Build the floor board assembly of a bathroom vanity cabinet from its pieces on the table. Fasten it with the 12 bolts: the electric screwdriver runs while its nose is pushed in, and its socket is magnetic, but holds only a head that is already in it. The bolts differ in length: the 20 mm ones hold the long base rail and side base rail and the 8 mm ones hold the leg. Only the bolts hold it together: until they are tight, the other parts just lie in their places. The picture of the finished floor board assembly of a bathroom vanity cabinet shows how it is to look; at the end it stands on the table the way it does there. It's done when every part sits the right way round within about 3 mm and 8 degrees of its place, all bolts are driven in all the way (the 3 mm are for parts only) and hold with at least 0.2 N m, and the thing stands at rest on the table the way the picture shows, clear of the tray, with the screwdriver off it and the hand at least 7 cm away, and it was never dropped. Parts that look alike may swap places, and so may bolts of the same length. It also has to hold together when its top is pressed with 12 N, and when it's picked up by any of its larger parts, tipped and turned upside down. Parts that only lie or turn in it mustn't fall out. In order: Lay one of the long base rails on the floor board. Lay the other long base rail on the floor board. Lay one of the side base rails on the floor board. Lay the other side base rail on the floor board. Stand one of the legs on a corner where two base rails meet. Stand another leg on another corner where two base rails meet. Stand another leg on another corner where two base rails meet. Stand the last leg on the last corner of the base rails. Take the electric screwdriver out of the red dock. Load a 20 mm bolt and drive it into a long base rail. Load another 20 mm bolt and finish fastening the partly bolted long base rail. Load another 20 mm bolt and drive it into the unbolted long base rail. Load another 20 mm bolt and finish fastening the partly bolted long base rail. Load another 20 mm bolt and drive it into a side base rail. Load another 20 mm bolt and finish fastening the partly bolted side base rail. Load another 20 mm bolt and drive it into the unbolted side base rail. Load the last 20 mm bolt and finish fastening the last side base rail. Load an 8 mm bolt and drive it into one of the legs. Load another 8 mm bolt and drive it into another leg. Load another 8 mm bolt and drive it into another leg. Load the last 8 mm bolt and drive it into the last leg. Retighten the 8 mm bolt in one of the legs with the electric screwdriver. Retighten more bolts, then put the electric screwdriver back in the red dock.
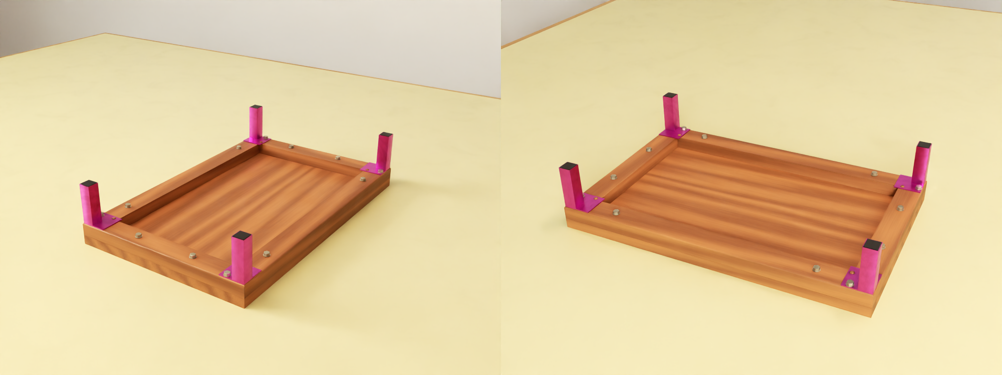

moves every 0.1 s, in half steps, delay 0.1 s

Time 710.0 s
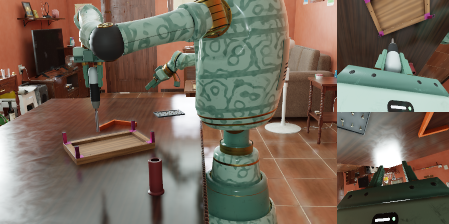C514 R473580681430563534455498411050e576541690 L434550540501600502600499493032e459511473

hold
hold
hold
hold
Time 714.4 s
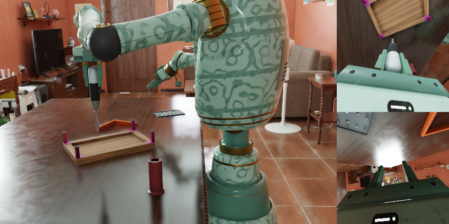C514 R474580682431563535453498412050e578541690 L433550541501600502600499492032e457511475

R519516512489512491491
R530524518481518485500
R541534524474524478483
R548546532469530472500
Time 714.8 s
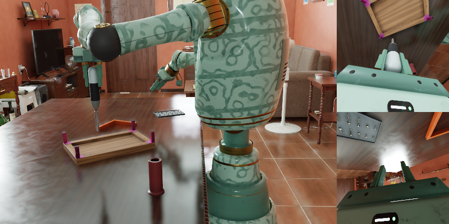C514 R479584685440572535444493417034e579540690 L433550541501600502600499492032e457511475

R554550535466534469492
R555548534465536467500
R555546534465536467492
R555548531465536467500
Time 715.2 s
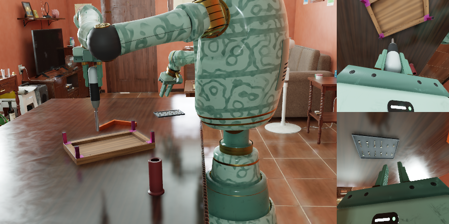C514 R491595691467591525423490437018e579538692 L433550541501600502600499492032e458511475

R553548528467532470493
R546546523470530473500
R539544519474526478500
R528540513481518482500
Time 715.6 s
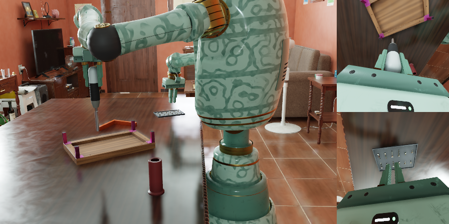C514 R502605697492599507409495460011e577537692 L433550541501600502600499492032e458511475

R517532506489510488500
R508520503496504496500
R503510500500502500503
hold
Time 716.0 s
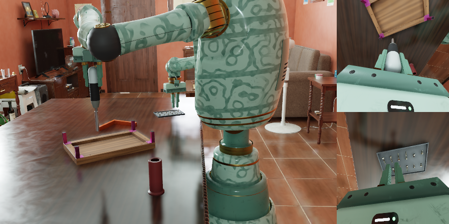C514 R505611698499600499406499466012e575540691 L433550541501600502600499492032e457511475

R501500499500500500495
hold
hold
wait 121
R500502500
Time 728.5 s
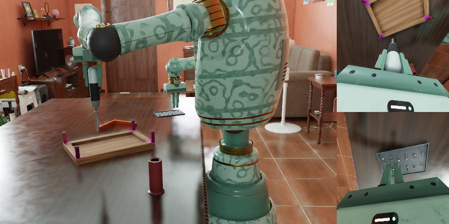C514 R505611698499600500406499467008e575540691 L433550541501600502600499492032e457511475

R503510500
R506518497500498500500
R507526496
R506530497
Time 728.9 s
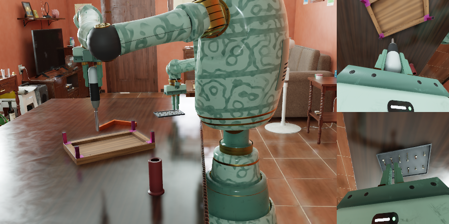C514 R505614698499600500406499466008e575541691 L433550541501600502600499492032e457511475

R503524497
R503514500
R501508499
R500506500
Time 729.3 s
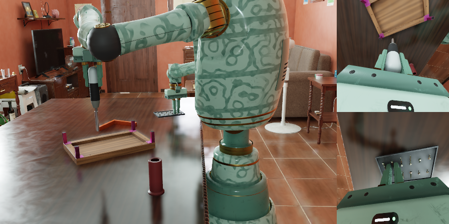C514 R506619698499600500406499466008e574543689 L433550541501600502600499492032e457511475

hold
hold
R501502501500498500491
hold
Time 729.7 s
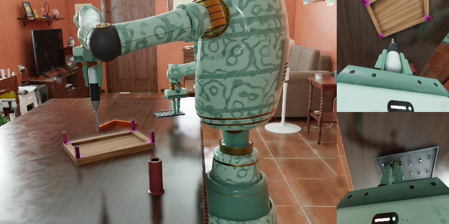C514 R506619697499600500406499466009e574543689 L433550541501600502600499492032e458511475

R500502500
hold
hold
hold
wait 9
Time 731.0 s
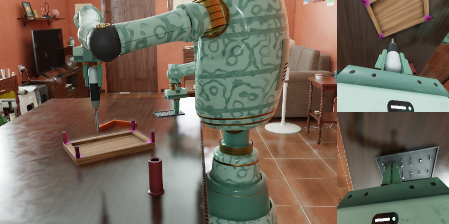C514 R506619698499600500406499465002e574543689 L433550541501600502600499492032e457511475

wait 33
R500496500
R499486499
R496472493497502500500
R491460481494506500500
R479462462489510499500
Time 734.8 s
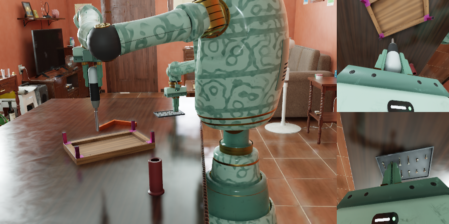C514 R505615696499600499406498466002e574542690 L433550541501600502600499492032e457511475

R469470439483514499500
R460474423479516500500
R456476416476518500500
R454478414475520499500
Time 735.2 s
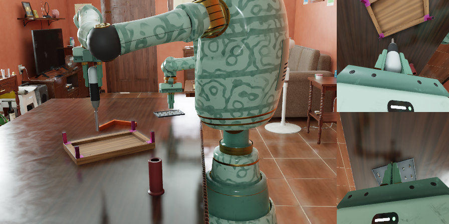C514 R498609683498599486403495477002e570542690 L433550541501600502600499492032e457511475

R456480416475520499500
R454480417476520500500
R454480417474520502500
R454478417474518502500e467524476
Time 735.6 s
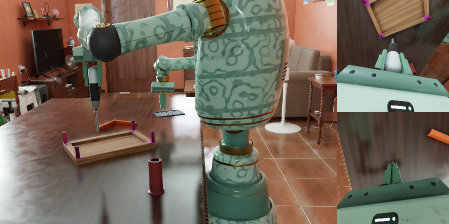C514 R487604664495595469400493493002e562546687 L433550541501600502600499492032e457511475

R454476417476518500500
R453478419476520500500
R455480422476520500500
R457480420476520500500
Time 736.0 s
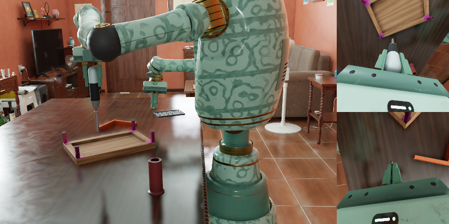C514 R477600646490587453401493509002e555550682 L433550541501600502600499492032e457511475

R457478417476520500500
R457478417474520502500e475526461
R455478419474520502500
R459484429479518500500
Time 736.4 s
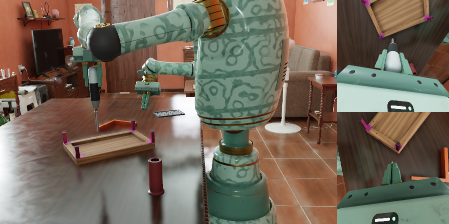C514 R467595628482577439403497525002e548555675 L433550541501600502600499492032e457511475

R467492443483514502500
R476502462487510501500
R488510481
R497510494499502501500
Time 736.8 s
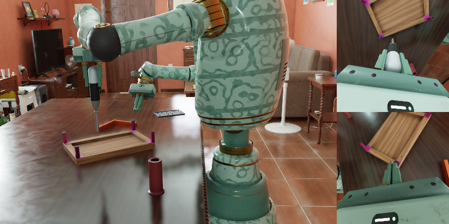C514 R460594617476570433406501534002e544559668 L433550541501600502600499492032e457511475

hold
hold
hold
R501500499
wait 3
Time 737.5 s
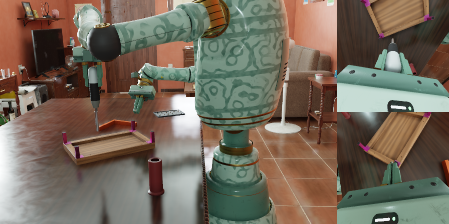C514 R460595617475570433406500534002e545559667 L433550541501600502600499492032e458511475

hold
L503498506501498499500
L508498517507494496500
R500500500 L515500537516488491500
L523500563525480483500
L530502583532472479500
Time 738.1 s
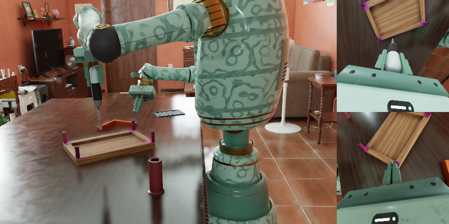C514 R460595617476570433406500534002e544559667 L435551545505600508600496497032e457512476

R500500500 L534502596538468476500
L538502604541466474500
L538504606542466472500e507560526
L534506599539468475500
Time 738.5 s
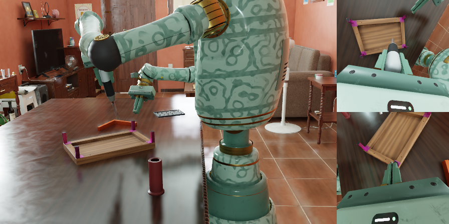C514 R460595617475570433406500534002e544559666 L442552565517592536596476516032e457520481

L529510585534472477500
L522512569525480483500
L518518549515488489500
L511518533507494496500
